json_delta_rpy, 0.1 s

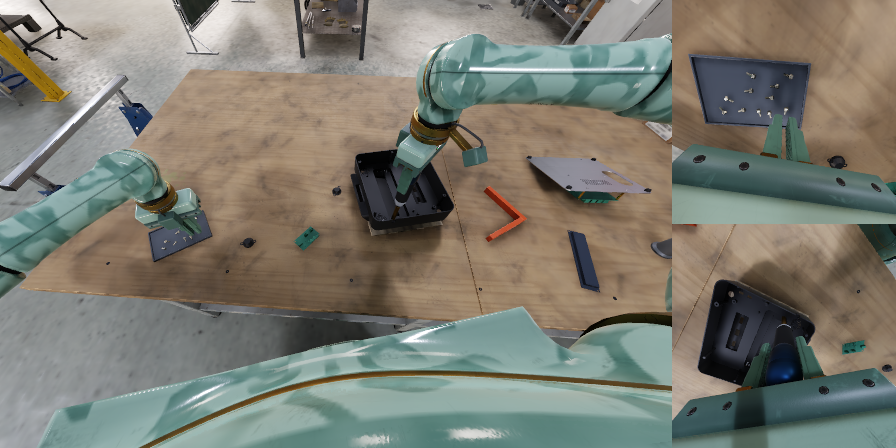R 438 -224 179, 1 1 -100, -62 79 0, 34. L 504 296 34, 0 0 -100, 18 -98 0, 7. Base. Head -11 59. Camera 154 -12 542, 50 -10 -86, -19 -98 0

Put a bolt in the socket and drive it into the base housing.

{"right": {"position": {"x": 0.2, "y": -0.2, "z": -1.2}, "grip": 0.00}, "left": {"grip": 0.08}}
